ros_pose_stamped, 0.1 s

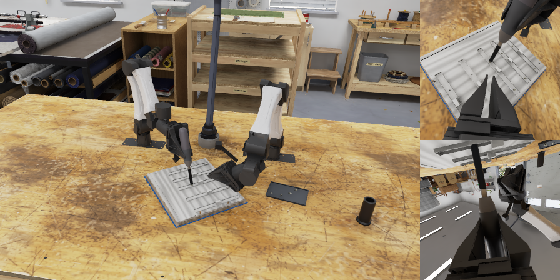R 336 -26 137, 71 71 -1, -71 71 0, 31. L 374 71 88, -13 -74 -66, -98 18 0, 10. Camera 1373 222 798, -86 -14 -49, -17 99 2
right_pose: {position: {x: 0.3363, y: -0.0258, z: 0.1370}, orientation: {x: -0.274, y: 0.657, z: 0.268, w: 0.649}}
right_gripper: {position: 0.0310}
left_pose: {position: {x: 0.3744, y: 0.0715, z: 0.0877}, orientation: {x: 0.584, y: -0.700, z: 0.264, w: 0.315}}
left_gripper: {position: 0.0101}

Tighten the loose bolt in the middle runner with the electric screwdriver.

right_pose: {position: {x: 0.3367, y: -0.0256, z: 0.1359}, orientation: {x: -0.273, y: 0.657, z: 0.268, w: 0.650}}
right_gripper: {position: 0.0266}
left_pose: {position: {x: 0.3744, y: 0.0716, z: 0.0876}, orientation: {x: 0.584, y: -0.700, z: 0.263, w: 0.316}}
